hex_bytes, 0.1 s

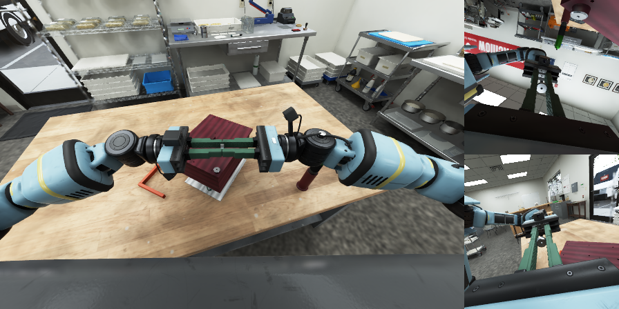R -11 273 250, -100 -1 -1, -1 0 100, 19. L -35 273 249, 100 0 2, -2 0 100, 19. Base. Camera 1353, 0 77 64, 100 0 0

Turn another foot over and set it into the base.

800800800800800800FFF800800800800800800B32800800800
